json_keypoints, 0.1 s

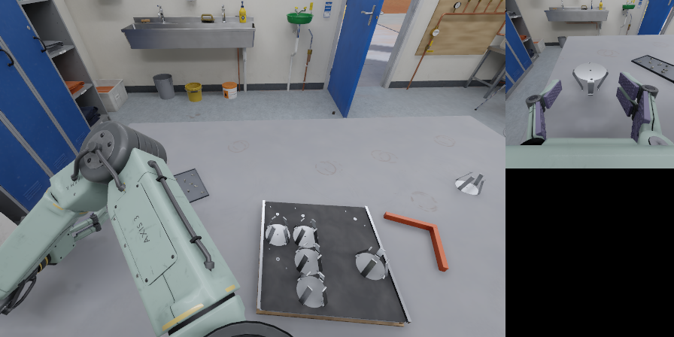R 629 441 62, 96 -7 -28, -7 -100 0, 92. Base. Camera 239 -4 558, 74 -3 -67, -4 -100 0
{"arm": {"points": [514.3, 449.1, 95.7, 633.3, 496.8, 62.4, 625.1, 384.7, 62.1]}, "base": [0.0, 0.0, 0.000]}

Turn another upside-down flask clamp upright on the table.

{"arm": {"points": [521.9, 446.7, 92.7, 640.8, 495.5, 60.5, 633.6, 383.3, 60.1]}, "base": [-0.1, -0.1, 0.000]}
